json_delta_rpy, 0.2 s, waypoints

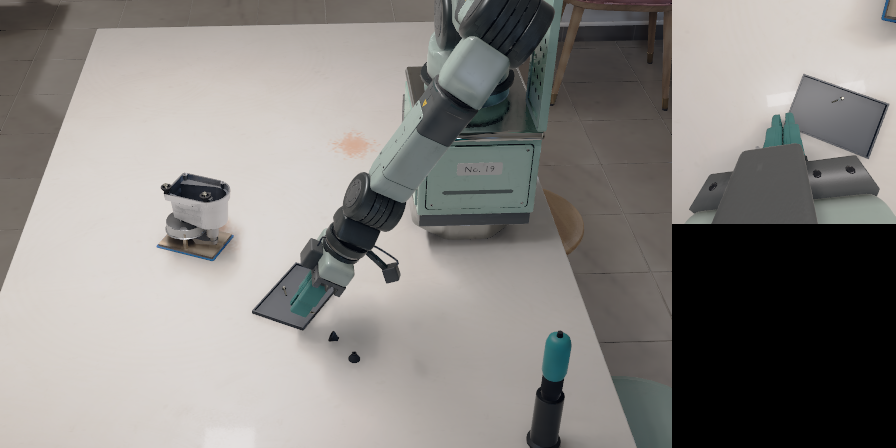R 299 326 51, 51 0 -86, 2 -100 2, 6. Camera 282 1589 1091, -2 -82 -57, -100 4 -1

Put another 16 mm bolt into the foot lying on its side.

{"arm": {"position": {"x": -9.2, "y": 17.0, "z": -1.5}, "rotation": {"roll": 0.7, "pitch": -6.7, "yaw": -8.5}, "grip": 0.00}}
